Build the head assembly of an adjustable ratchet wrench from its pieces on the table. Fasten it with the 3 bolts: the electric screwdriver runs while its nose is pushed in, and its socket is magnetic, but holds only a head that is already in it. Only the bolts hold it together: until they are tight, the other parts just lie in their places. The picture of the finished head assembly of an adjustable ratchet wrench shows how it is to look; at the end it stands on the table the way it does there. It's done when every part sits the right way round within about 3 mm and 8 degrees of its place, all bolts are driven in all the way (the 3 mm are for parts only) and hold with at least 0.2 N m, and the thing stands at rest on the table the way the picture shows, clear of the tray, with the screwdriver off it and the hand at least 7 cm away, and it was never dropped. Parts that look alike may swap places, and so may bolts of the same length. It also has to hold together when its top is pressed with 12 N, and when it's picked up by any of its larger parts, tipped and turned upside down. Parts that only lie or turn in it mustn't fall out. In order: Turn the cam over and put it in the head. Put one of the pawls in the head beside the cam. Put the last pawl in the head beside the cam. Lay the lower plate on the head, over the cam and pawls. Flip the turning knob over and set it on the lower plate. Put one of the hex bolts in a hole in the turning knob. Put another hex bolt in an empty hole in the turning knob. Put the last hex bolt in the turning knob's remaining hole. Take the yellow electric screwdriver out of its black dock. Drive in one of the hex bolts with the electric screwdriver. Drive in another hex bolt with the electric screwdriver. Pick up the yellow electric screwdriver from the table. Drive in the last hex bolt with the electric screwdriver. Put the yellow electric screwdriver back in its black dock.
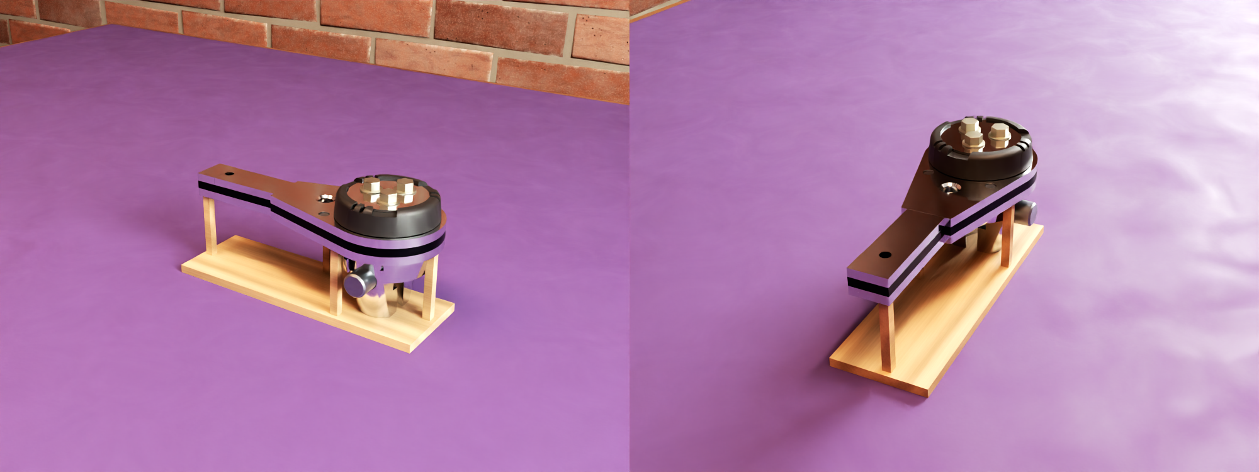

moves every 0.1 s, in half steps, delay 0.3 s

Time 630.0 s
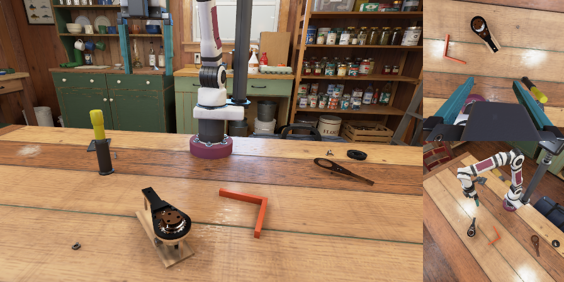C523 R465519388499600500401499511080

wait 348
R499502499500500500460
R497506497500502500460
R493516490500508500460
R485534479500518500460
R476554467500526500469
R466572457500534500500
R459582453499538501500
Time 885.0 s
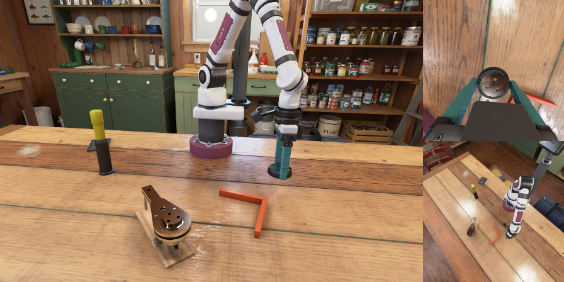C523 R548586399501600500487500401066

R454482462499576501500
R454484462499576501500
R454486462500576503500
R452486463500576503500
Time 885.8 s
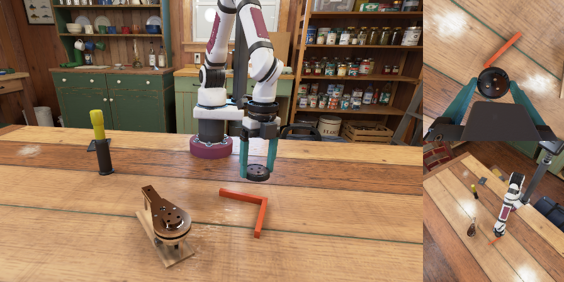C523 R528578383500600500405500470066

R456492462500576503500
R455492463500576503500
R455494463499574501500
R455496463499574501500
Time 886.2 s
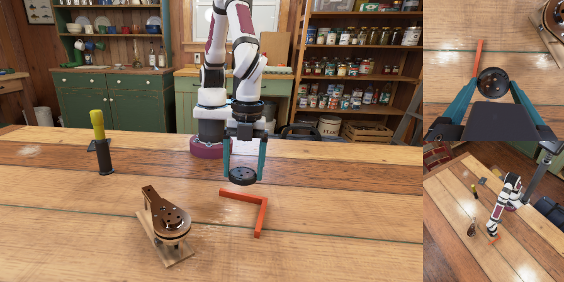C523 R518576375500600500403500526066

R455494463499576501500
R455496463499576501500
R456498462499574501500
R456498462499576501500
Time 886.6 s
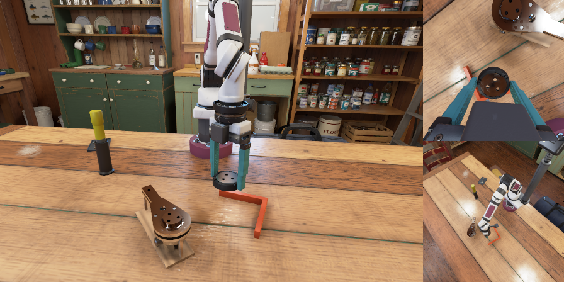C523 R508575367500600500432500573066

R455498463499576501500
R455498463499576501500
R456500462499576501500
R454500462499574501500
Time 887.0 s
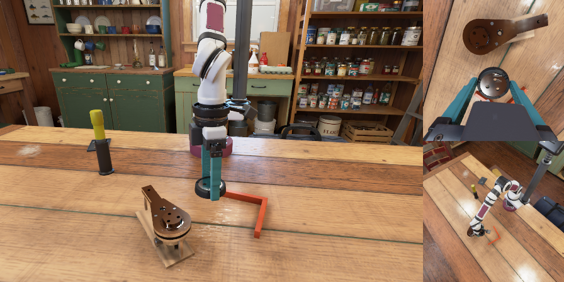C523 R498575359500600500482500598066

R455500463499572501500
R458500466499570501500
R465500470499560501500
R475500477499542501500
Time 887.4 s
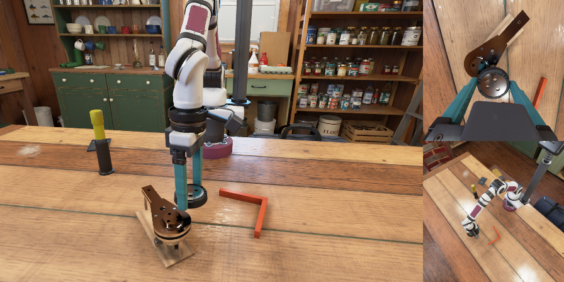C523 R490575353500600500530500595066

R483506486499526501500
R494518494
R499522499
R500514500500500500500
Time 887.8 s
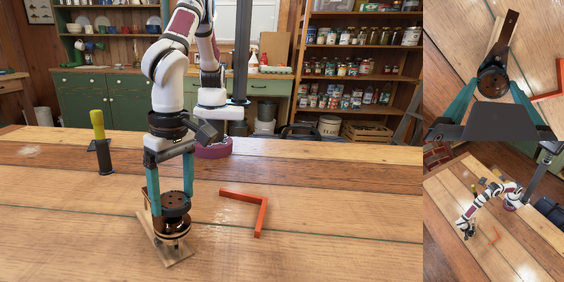C523 R482575346500600500569500572066

hold
hold
hold
hold
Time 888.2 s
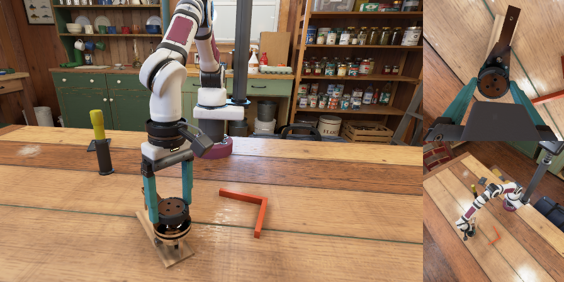C523 R481578346500600500571500570066

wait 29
R500502500501500496500
R499504499504500493500
R499508499506500492500
R499510499506500492500
R499508499
R499506499
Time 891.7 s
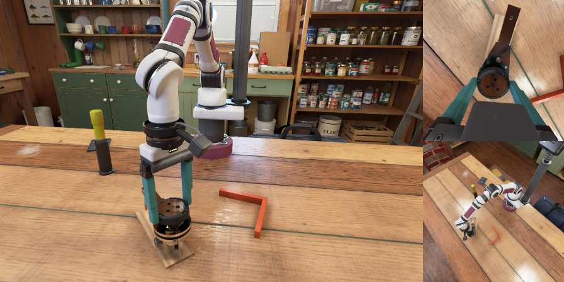C523 R481579346502600501571497570066

R500504500
hold
R501500501
R503500503
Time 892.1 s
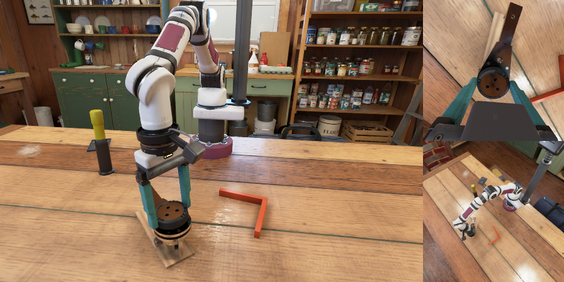C523 R481580345506600504571493570066

R503500500499500501500
R501500499497500503500
R501502501497500503500
R500502503499500504500
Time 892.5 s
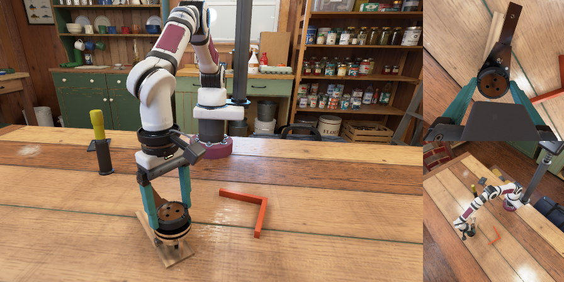C523 R481581346506600504571493570066

R501500501500500503500
hold
hold
hold
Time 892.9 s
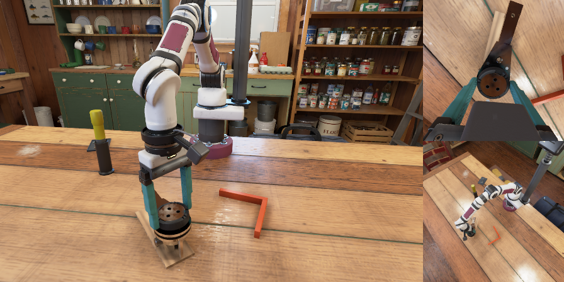C523 R481581346504600502571496570066

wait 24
R500500500
R500502500
R500504500499500501500
R500506500
R500508500497500503500
R500508500
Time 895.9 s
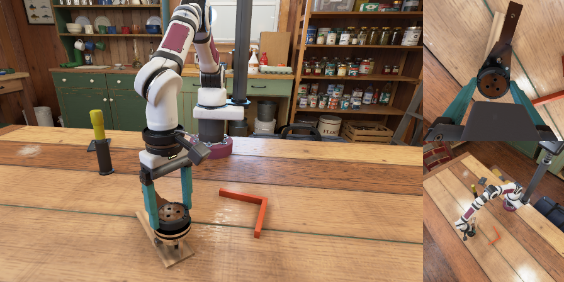C523 R481581346503600502571497570066

hold
hold
R500500500
hold
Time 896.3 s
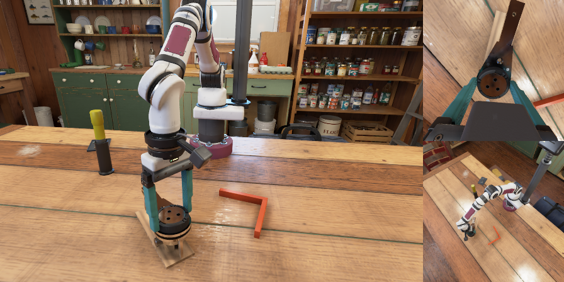C523 R481583346501600500571499570066

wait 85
R500500500500500500514
hold
hold
hold
R500498500
R500484500
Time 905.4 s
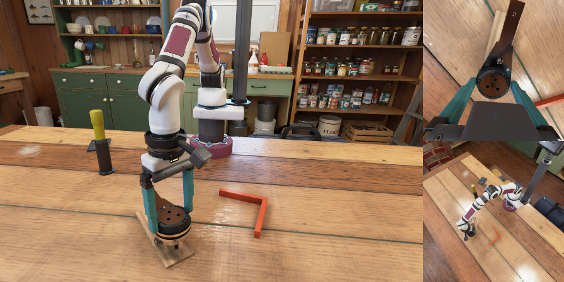C523 R481583346501600500571499570072

R500470500
R500468500500502500500
R499472501499504499500
R496474501497506500500
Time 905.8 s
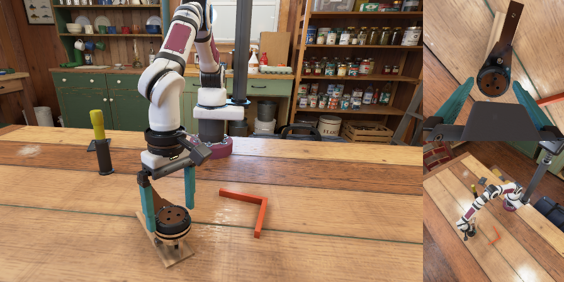C523 R481581346501600500571499570080

R492476500496510499500
R489476500494514497500
R487472501494516497460
R483470503494516497460
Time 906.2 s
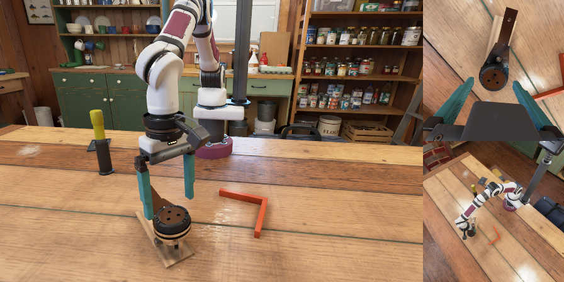C523 R481575346501600498574500568080

R480470503493516496460
R477470503493518496460
R476472504494518497460
R472472506494516497471
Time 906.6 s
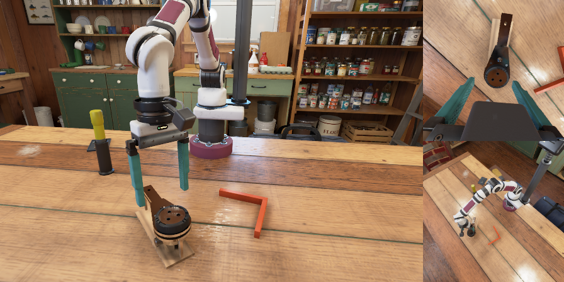C523 R477569346503600493581501559070

R467472507494516497500
R462474510493518499500
R458476511493518499500
R452476514493516499500
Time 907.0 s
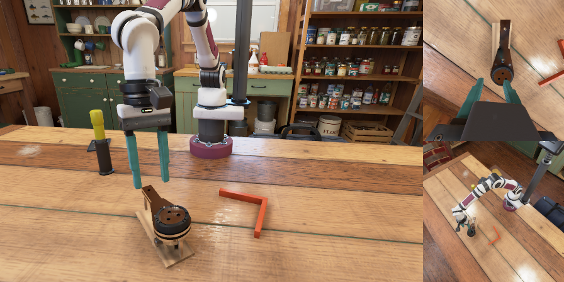C523 R472563347505599488588502548037

R446476517493516499500
R443478520493516499500
R439480524493516499500
R435482528493518499500
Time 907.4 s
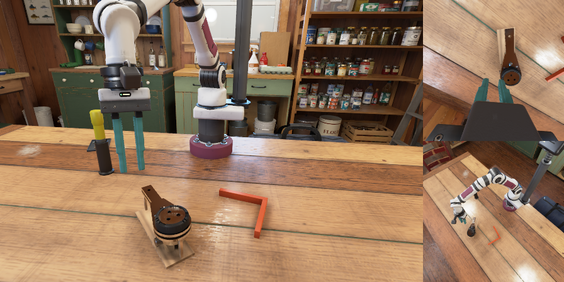C523 R462557350505598481593503536020

R429482534494518500500
R426484539494516500500
R422486543493516501500
R419490549493518501500
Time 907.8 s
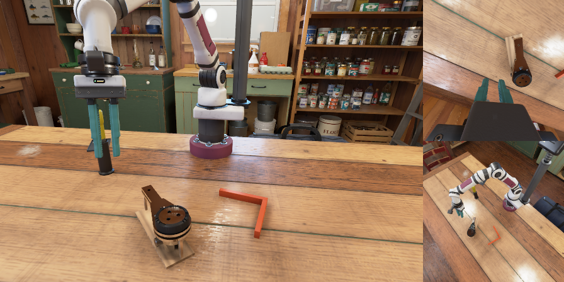C523 R449553356503597475597503524020

R419492555494518500500
R419492560494516500500
R420494567493516501500
R422496575493518501500
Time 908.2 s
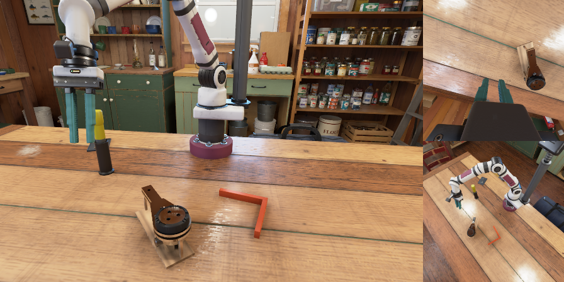C523 R434550364501595470599503513020

R423498579493518501500
R426500582494516503500
R427502589494516503500
R432504593494518503500
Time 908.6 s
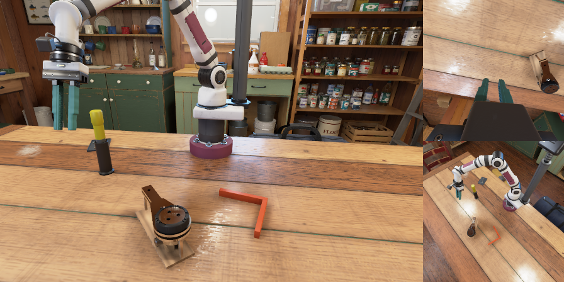C523 R415549381497593464600503499020

R437508593494518500500
R444510594496516501500
R449510596494518503500
R456512597494518503500
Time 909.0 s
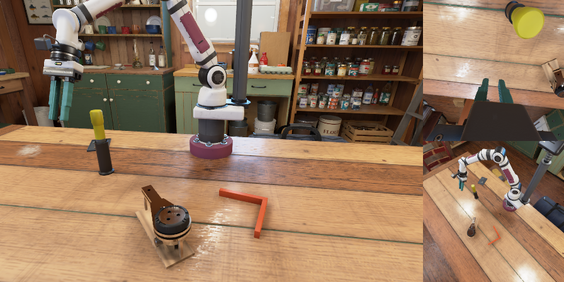C523 R400549400491591460599504486020

R461516597494516503500
R466518596494516503500
R468518593494518503500
R476522592494518503500
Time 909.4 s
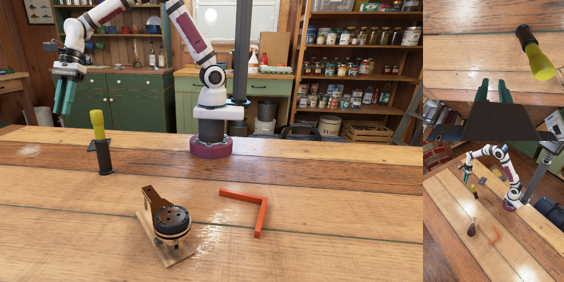C523 R390552420485589456596503474020

R480524588496518501500
R484526583496516501500
R488526576494516503500
R491528571494518503500
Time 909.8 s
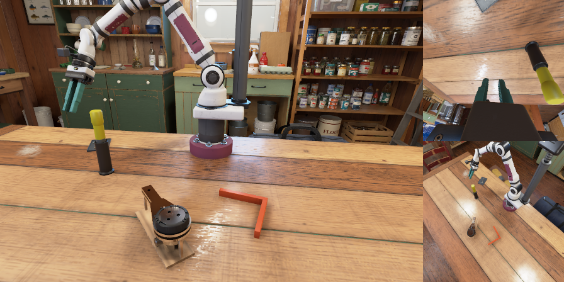C523 R384556440478586454592503462020

R493528569496518504500
R495530564496516504500
R498530558494516503500
R500532554494518503500
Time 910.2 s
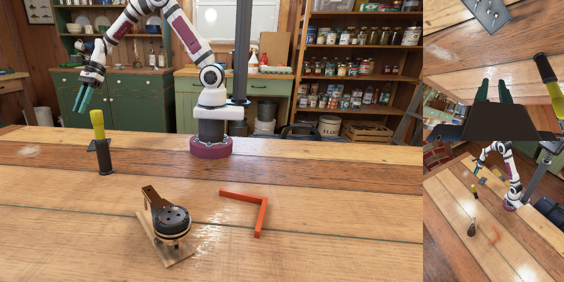C523 R382561457470583453587503451020

R500534548496518504500
R503534542496516504500
R501534538496516504500
R501536533493518504500
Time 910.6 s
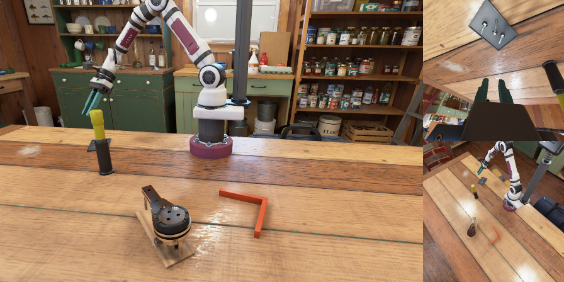C523 R382568469462580453580502440020

R501538530493518504500
R503540525496516504500
R501538521496516504500
R500538520494516506500
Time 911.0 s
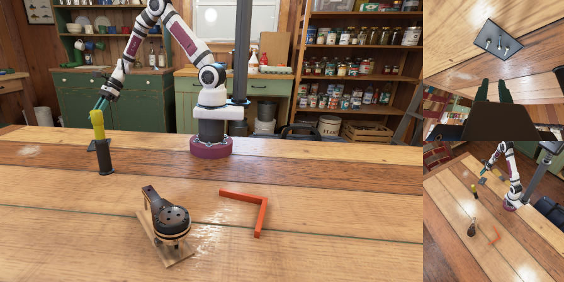C523 R382575477454576454572501431020

R500538517494516506500
R500536514497516506500
R500532514497516506500
R501526510497512503500
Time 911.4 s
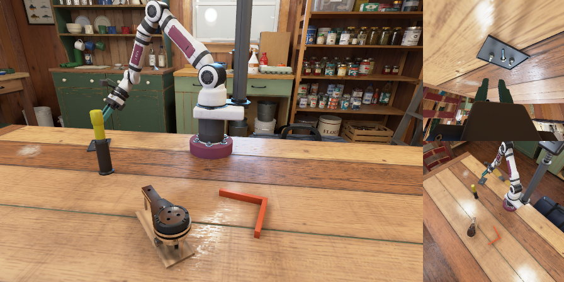C523 R382584481446572456564501423020

R500520506499506501500
R500522500
R499526499500502500500
R499516499
